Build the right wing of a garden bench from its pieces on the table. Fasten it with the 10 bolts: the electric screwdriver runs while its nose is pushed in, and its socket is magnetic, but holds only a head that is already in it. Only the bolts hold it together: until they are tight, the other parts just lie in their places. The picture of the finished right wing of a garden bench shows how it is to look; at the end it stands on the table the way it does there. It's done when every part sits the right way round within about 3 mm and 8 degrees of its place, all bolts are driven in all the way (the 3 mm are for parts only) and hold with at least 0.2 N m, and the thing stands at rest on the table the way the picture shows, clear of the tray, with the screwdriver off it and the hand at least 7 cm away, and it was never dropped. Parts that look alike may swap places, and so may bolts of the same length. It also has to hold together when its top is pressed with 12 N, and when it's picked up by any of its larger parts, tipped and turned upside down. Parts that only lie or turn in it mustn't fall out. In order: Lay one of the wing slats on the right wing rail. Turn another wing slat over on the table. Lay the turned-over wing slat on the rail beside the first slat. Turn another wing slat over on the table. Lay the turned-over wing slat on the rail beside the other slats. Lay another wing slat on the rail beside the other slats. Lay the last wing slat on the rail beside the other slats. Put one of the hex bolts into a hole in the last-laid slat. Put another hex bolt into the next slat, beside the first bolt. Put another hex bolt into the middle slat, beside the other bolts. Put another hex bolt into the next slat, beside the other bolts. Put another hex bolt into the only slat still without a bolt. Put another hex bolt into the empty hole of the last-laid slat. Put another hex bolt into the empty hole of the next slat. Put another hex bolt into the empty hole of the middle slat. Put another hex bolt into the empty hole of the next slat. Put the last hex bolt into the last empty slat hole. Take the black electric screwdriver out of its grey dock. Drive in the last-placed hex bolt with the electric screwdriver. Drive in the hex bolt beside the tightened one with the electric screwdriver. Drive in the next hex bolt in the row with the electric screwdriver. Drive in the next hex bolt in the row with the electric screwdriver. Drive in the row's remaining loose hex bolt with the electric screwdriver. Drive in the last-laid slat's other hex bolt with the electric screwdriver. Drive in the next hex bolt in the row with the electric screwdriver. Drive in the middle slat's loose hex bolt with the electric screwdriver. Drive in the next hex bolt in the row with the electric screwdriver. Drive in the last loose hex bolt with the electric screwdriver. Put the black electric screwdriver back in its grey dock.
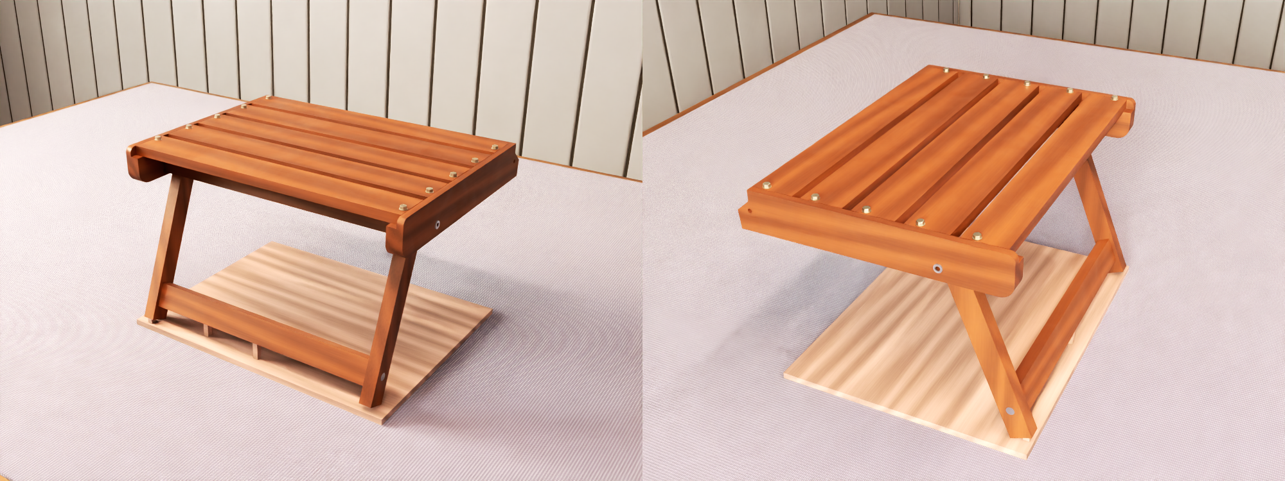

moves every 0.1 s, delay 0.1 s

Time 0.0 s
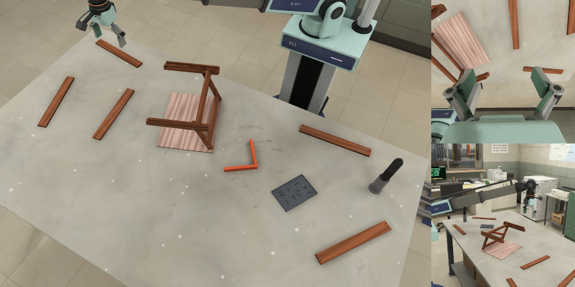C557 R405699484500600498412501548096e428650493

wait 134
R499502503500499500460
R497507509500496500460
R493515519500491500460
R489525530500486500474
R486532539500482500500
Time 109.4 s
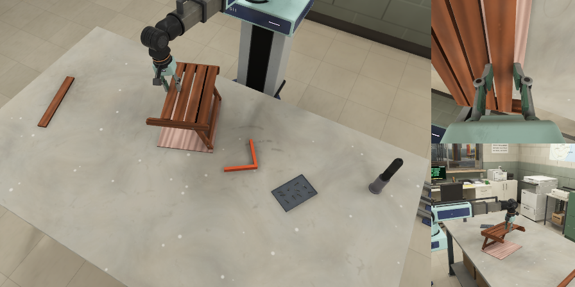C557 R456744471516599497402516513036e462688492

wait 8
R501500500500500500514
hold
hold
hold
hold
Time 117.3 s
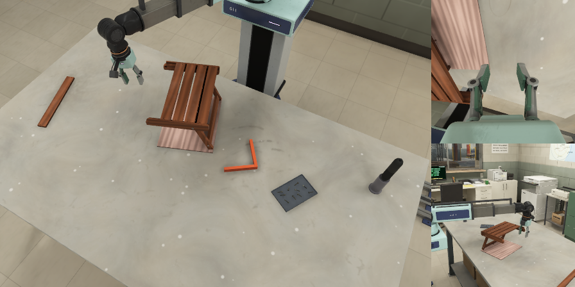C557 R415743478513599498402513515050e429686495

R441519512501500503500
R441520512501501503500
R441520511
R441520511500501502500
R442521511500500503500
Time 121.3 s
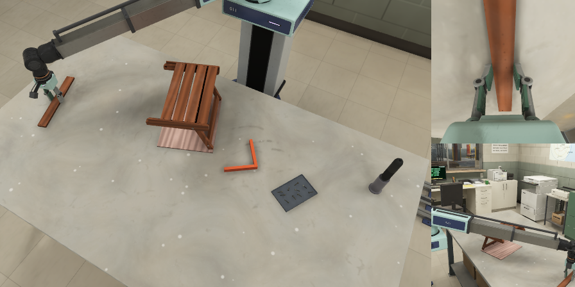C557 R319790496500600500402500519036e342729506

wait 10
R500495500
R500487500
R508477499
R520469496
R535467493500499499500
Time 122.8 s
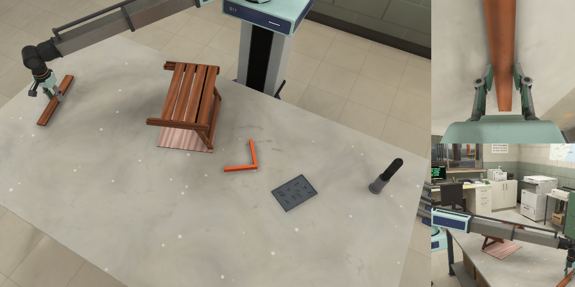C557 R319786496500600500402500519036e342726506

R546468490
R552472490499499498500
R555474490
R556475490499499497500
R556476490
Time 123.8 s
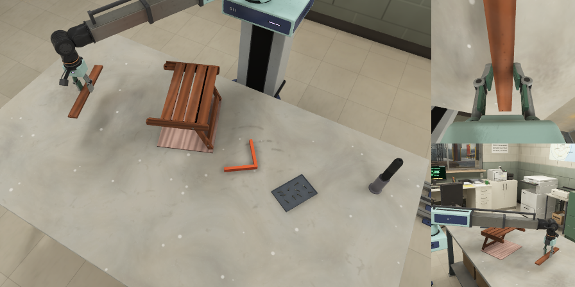C557 R365762487505600498401505516036e384704501

R557478488499499497500
R557478489499499497500
R557479489
R557479489499499498500
R557478488499499498500
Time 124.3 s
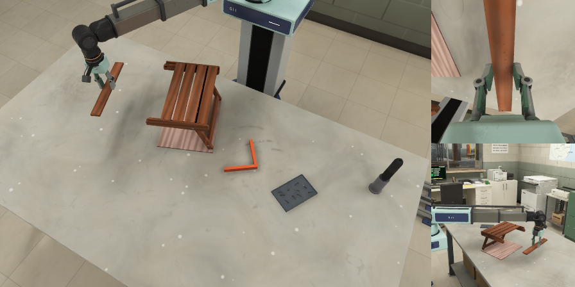C557 R391752482508600497402509515036e407696498

R558477489499499497500
R558477490
R557477489499500498500
R557479488499499498500
R556481488499499497500
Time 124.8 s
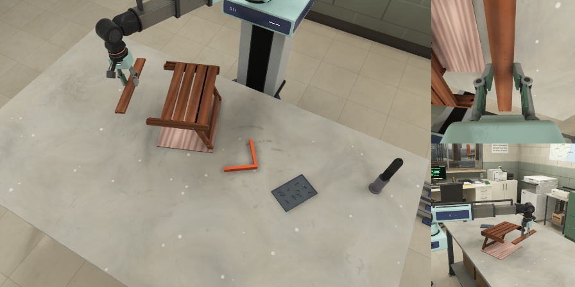C557 R417742477511599496402512514036e429687496

R556483489499499497500
R550489492
R542496493499500498500
R529504495
R515510497
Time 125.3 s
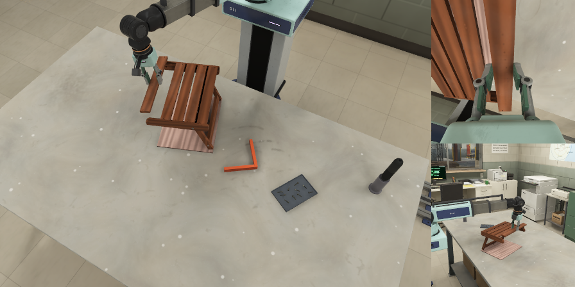C557 R440736473514599495402515513036e449682494

R505510498
R501506499
R500502500
hold
hold
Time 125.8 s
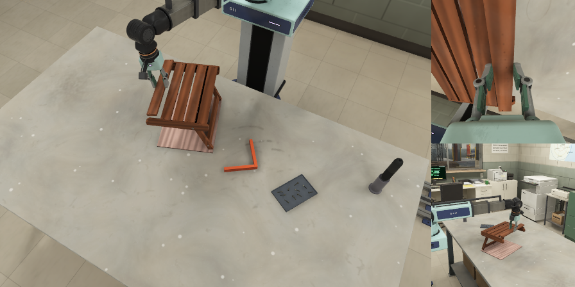C557 R444739472515599494402516513036e453684493

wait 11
R501504500
R501507500
R501508501
R501505502
R501502503
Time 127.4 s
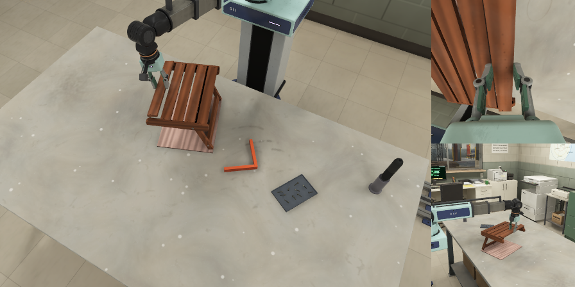C557 R445741472515599494402516513036e453686493

R501501503
R501501502501500500500
R500502501502500500500
R501503500503500500500
R501504500
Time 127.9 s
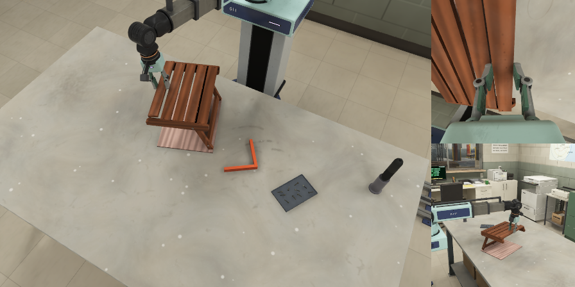C557 R445742472515599495402516513036e453687494

R501504500502500500500
R500503501
R500502501
hold
hold
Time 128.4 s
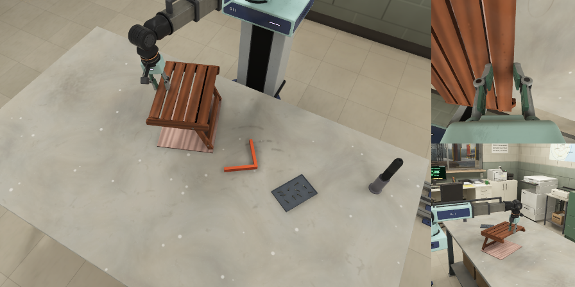C557 R445743472515599498402515513036e453688492

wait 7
R500501501500500500514
hold
hold
hold
hold
hold
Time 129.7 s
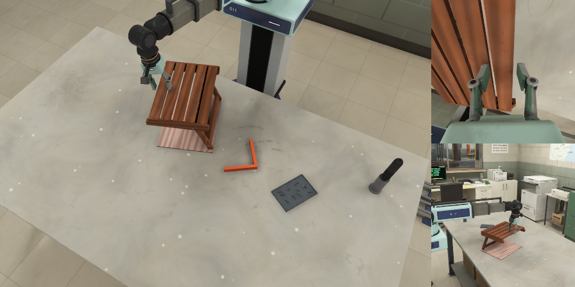C557 R445744473515599498402515513050e453688492

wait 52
R500498500
R500492500
R500484500
R500476499
R500474499
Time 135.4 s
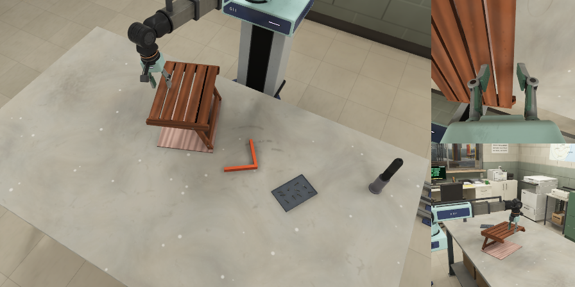C557 R445740473515599498402515513050e453686492

R500478500
R500485500
R500493500
hold
hold
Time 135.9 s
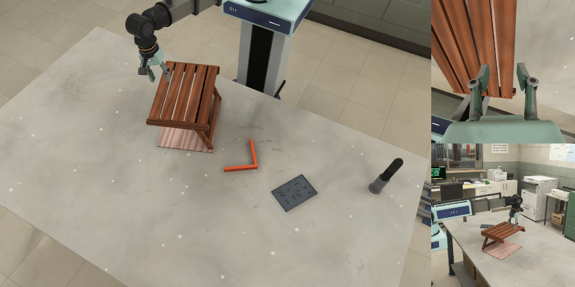C557 R445733472515599498402515513050e453679492

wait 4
B500505500
B500514500
B500523500
B500532500
B500540499
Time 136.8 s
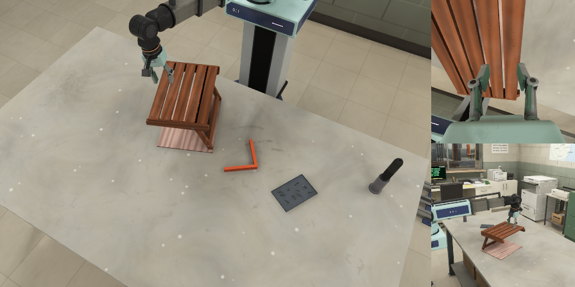C557 R450733470515599498402516513050e458679489

B499547499
B499553500
B500559500
R500500499 B500564499
B499567499
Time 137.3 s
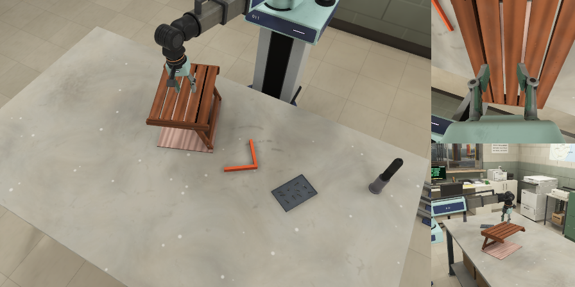C557 R473733457515599498402516513050e481679477

B499568499
B500569500
B500568500
B499567499
B499564499
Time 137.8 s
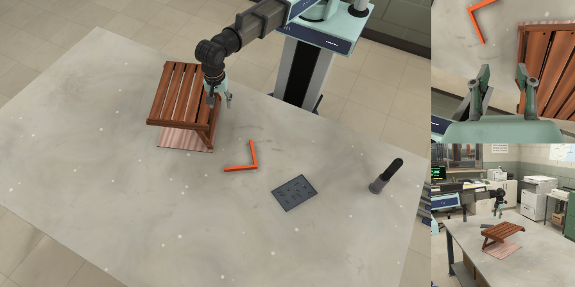C557 R502733441515599498402515514050e513679459

B500560499
B499555500
B499549500
B500542500
B500535499
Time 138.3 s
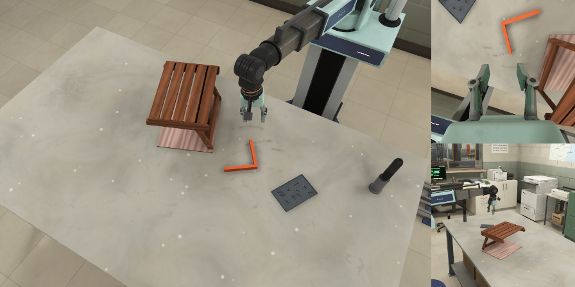C557 R533732425515599498402515514050e541679444

B500527499
B499517500
B499508500
hold
hold
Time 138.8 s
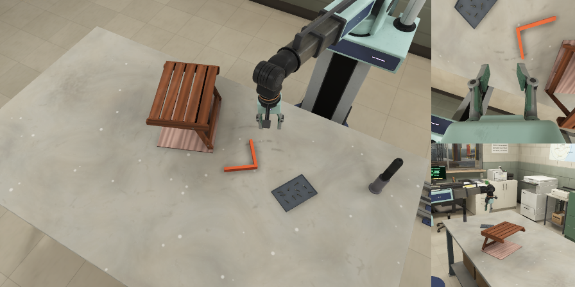C557 R544732419515599498402515514050e552679438

hold
hold
hold
hold
hold
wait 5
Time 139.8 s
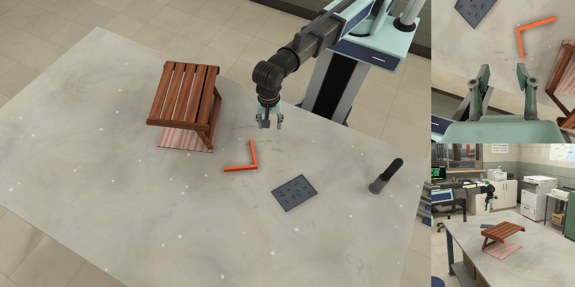C557 R544732419515599498402515514050e552679438

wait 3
R500500499500500500462
R504504495500498501500
R509509488499495501500
R518517478499491503500
R525524469499488504500
R529530463499485505500
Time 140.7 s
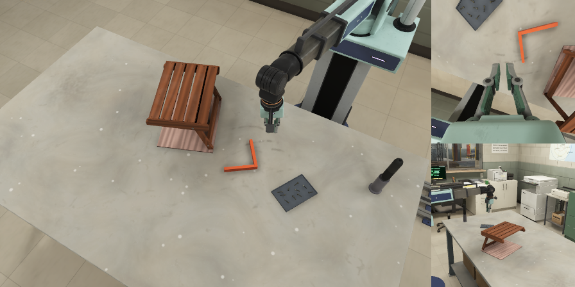C557 R547735415514599498401514509012e555681435

R531534459499484505500
R533536458499483505500
R534536458499483505500
R534534460500483505500
R533533462500484505500
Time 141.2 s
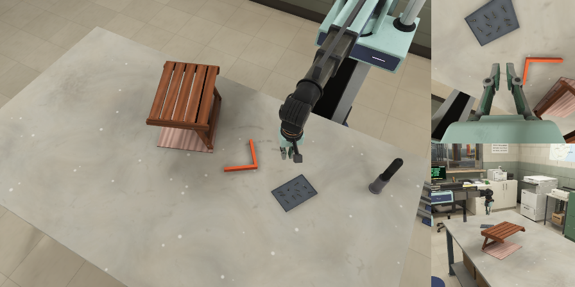C557 R561750397506600499401506484012e570694418

R528531467500487504500
R521529474500490503500
R513524484499493502500
R506519492
R502511498
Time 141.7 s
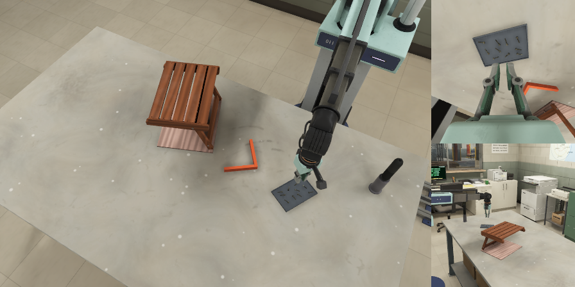C557 R572764383500600500406500465012e583706406

R500505500500500500500
hold
hold
hold
R500500500
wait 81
R501502501500498500500
R503506503500494500500
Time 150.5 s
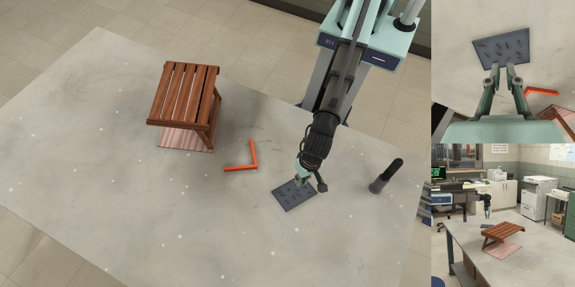C557 R573767383500600500407500464012e583708405

R506513507499488499500
R509520512499481499500
R512526515499476499500
R514530517499473499500
R514530516499474499500
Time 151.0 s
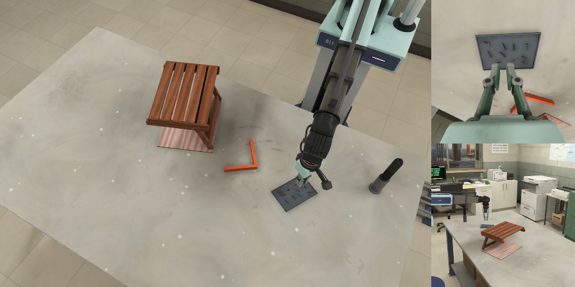C557 R576774386501600499416500446012e586714409

R512528513499478499500
R508523509499484499500
R505519505
R502512502
hold
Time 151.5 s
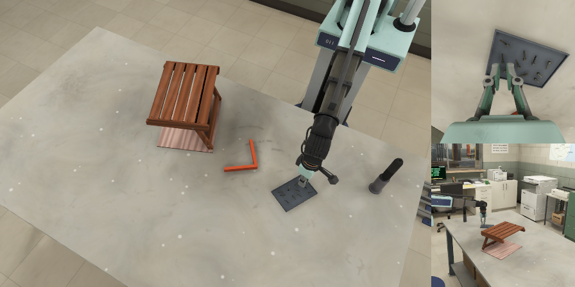C557 R581786392502600497436499423012e589724415

hold
hold
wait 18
R500501500
R500504499
R500507499500499500500
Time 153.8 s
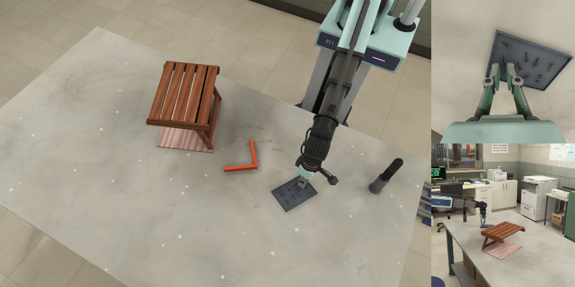C557 R581787392503600497436500423012e589725415

R500508499
R500507499
hold
hold
R500500500500500500497
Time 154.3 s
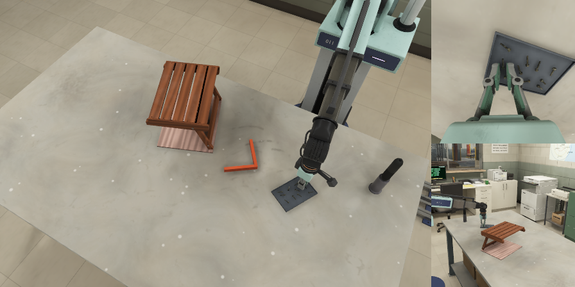C557 R581790392503600497437500422012e589727415

hold
hold
hold
R500500500500500500492
hold
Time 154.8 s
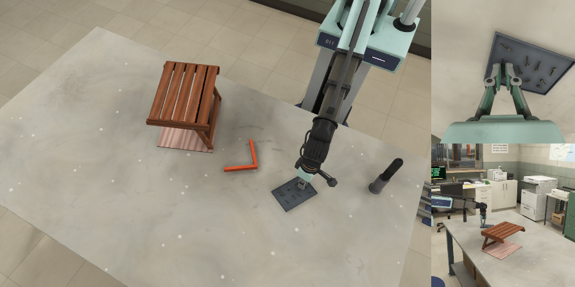C557 R581790392503600497437500422007e589727415

hold
hold
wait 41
R500497500
R499490501
R492481503502501501500
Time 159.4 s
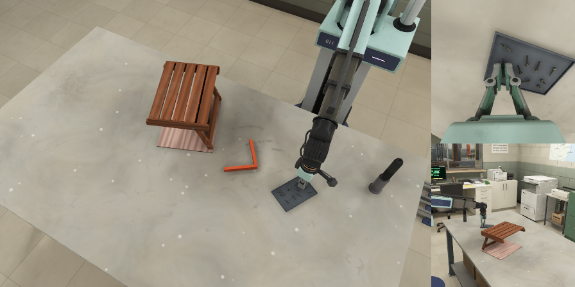C557 R581789392503600497437500422006e589727415

R478473507505502503500
R464470511509502506500
R453471514511503508500
R447473516513503509500
R443474516513503510500
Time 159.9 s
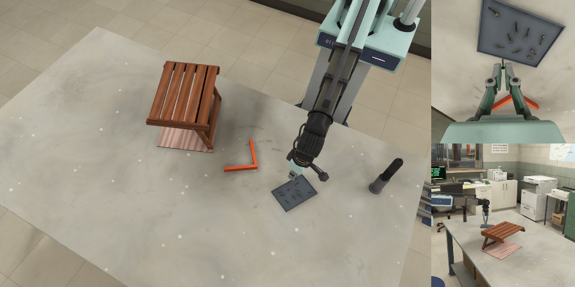C557 R568778396495600508435503424006e583718413

R441474516513503510500
R441474515513503511500
R441475515513503511500
R441476514513503511500
R441476514513503511500
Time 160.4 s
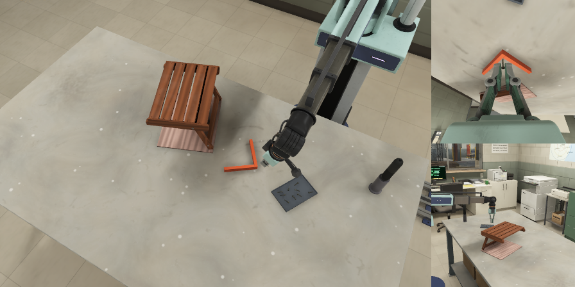C557 R541766403481594528431507428006e566711408

R440475513513503512500
R440475513513503512500
R440474513513503512500
R441474515513503512500
R442474515513503512500
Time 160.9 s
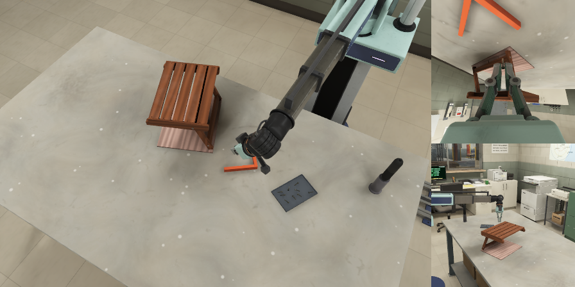C557 R514755409468582547426508433006e549707403

R443475515512502512500
R442476514512502512500
R441477515512502512500
R441478516513502512500
R441479519513502512500
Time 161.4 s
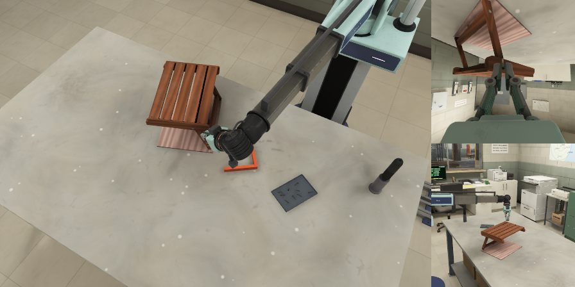C557 R487744416456565562422507438006e530705400

R442481521513502512500
R442483523512501512500
R442485523512501512500
R443488524512501512500
R445492523512501512500
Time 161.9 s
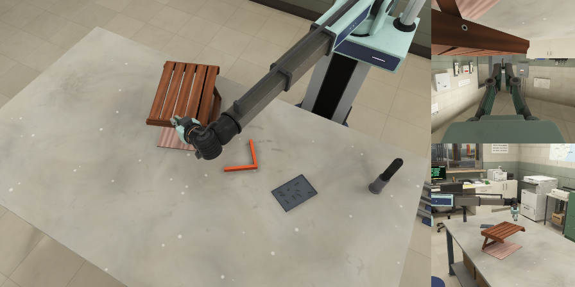C557 R461736426448543574419504441006e510709401

R450498521511501511500
R459504518509500509500
R471509513507500506500
R484511508
R493511503
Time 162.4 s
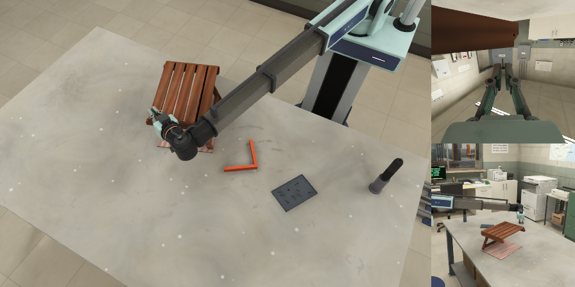C557 R441737434445525580418501443006e492719405

R498507500500500501500
R500503500
hold
hold
hold
hold
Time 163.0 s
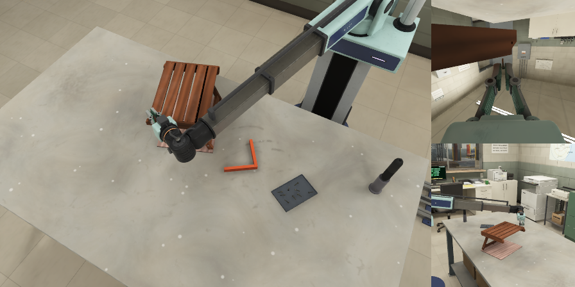C557 R440739435444524580418500443006e491722405

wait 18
R500501500
R500504500
R500505500
R500504500
R500502500
R500502500
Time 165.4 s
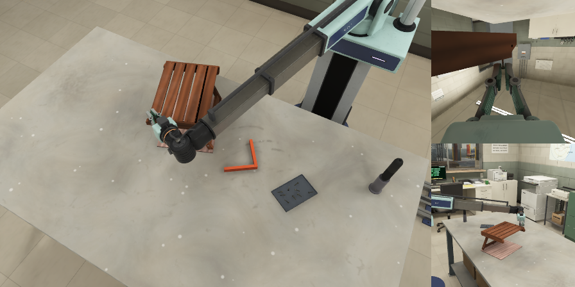C557 R440741435444524580418500443006e491724405

R500502500
R500502500
R500502500
R500502500
R500503500
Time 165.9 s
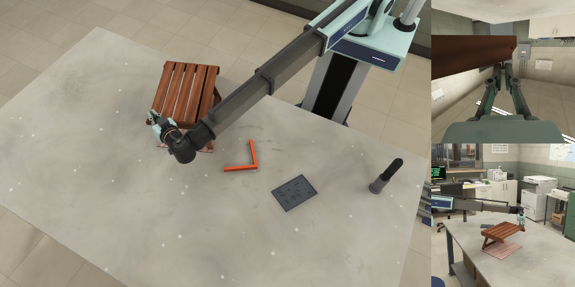C557 R440742435444524580418500443006e491724405

R500503500
hold
hold
hold
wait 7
R500500500500500500515
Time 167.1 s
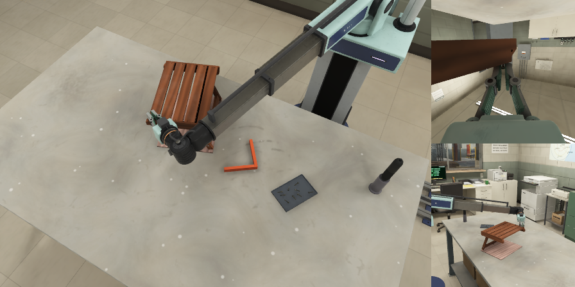C557 R440743435444524580418500443006e491725405

R500500500500500500506
hold
hold
hold
hold
